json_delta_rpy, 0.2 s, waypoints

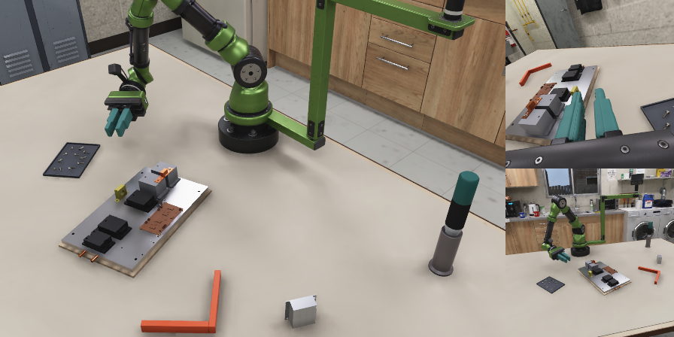R 337 -117 112, 76 62 -21, 62 -78 -9, 17. Camera 781 890 757, -54 -60 -59, -74 67 0

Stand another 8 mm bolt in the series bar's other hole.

{"arm": {"position": {"x": 13.2, "y": -38.0, "z": -4.4}, "rotation": {"roll": -1.8, "pitch": 2.6, "yaw": -9.0}, "grip": 0.21}}
